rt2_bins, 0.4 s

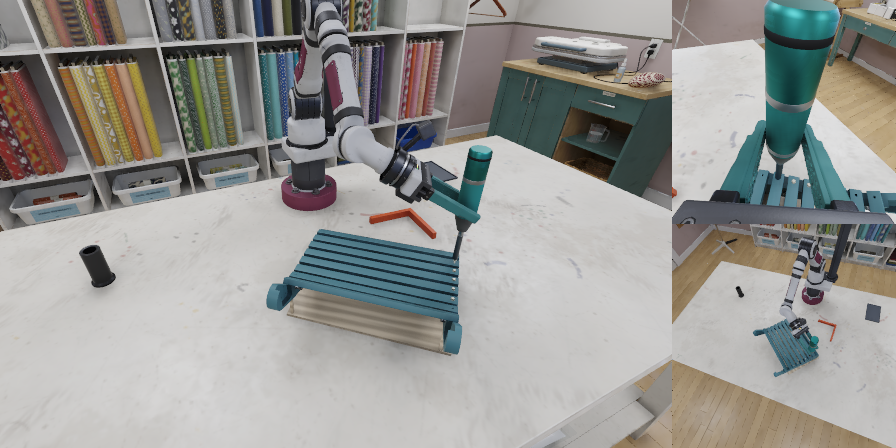R 522 118 220, 49 74 -46, 84 -55 0, 38. Camera 926 -336 564, -75 35 -56, 42 91 0

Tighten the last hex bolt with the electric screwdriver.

0 128 128 128 128 128 128 255
